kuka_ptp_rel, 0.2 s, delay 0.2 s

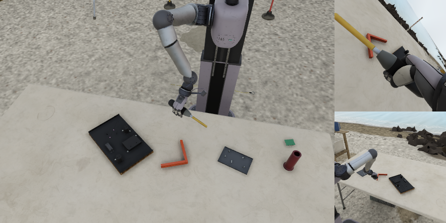R joints 116 29 23 118 39 51 -39, 470 -168 107, 2 4 -100, 89 -46 -1, 0, tips 13 36 100, 18 40 105, 4 33 102, -11 38 103. Torso joints 832. Base. Camera 1317 -42 1125, -64 -15 -76, -21 98 -1

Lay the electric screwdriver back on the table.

PTP_REL {A1 -5.18, A2 -1.61, A3 0.62, A4 -3.98, A5 -2.46, A6 -0.08, A7 2.39}
